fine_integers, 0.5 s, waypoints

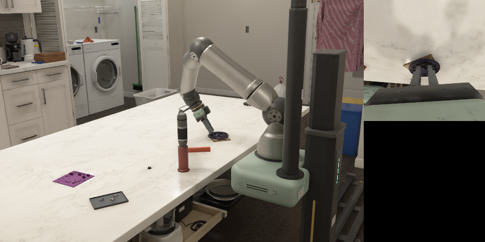R 469 -224 39, -45 -22 -87, 44 -90 0, 16. Base. Camera -478 1299 604, 57 -77 -28, -81 -58 -3
46870,-22422,3938,28494,6660,-7647,1579,0,0,0

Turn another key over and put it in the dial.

46855,-22430,3321,28482,6780,-7622,616,-2,-17,-1
